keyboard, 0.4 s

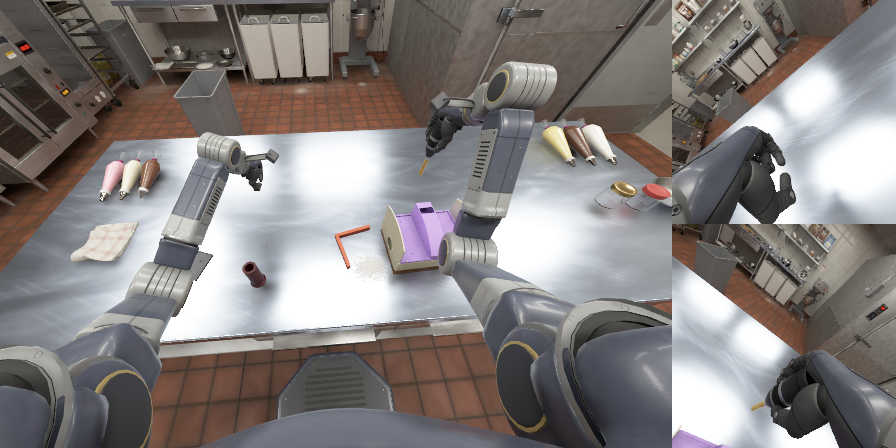R 257 345 516, -1 99 14, -7 -14 99, 27, tips 15 27 123, 23 69 125, 6 69 124, -10 43 56, -22 41 51. L -243 504 528, 0 100 0, 7 0 -100, 3, tips 17 -34 106, 18 -60 108, 6 -43 74, -10 -40 66, -21 -39 59. Base. Camera 676, 0 81 59, 100 0 0

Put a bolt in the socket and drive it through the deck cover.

R> x15 thumb 2 0 0
